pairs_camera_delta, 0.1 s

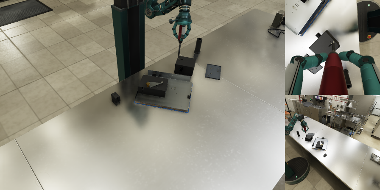R 239 -357 1373, -1 74 67, 2 -67 74, 28, tips 0 -21 151, 21 12 152, -20 11 151. Base. Camera 932, 0 -72 -69

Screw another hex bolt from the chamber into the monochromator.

position x=-1 y=+2 z=+2 grip=-15 thumb thumb_x=-2 thumb_y=+23 thumb_z=-12 index index_x=-31 index_y=-10 index_z=-17 middle middle_x=+28 middle_y=-25 middle_z=-23 | base forward=+0 left=+0 turn_left=+0.0
